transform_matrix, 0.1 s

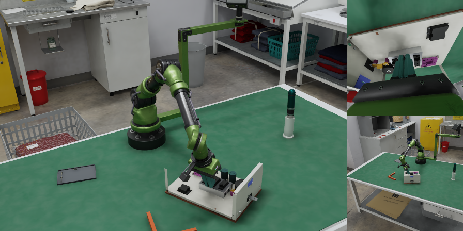R 482 26 69, -15 31 -94, -90 -44 -1, 5. Camera 1417 -569 905, -79 40 -46, 47 88 -4
matrix: 0.419 -0.896 -0.149 0.482 -0.839 -0.444 0.314 0.026 -0.347 -0.007 -0.938 0.069; gripper: 0.005

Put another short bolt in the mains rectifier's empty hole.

matrix: 0.419 -0.896 -0.149 0.483 -0.839 -0.444 0.315 0.027 -0.348 -0.007 -0.938 0.068; gripper: 0.006
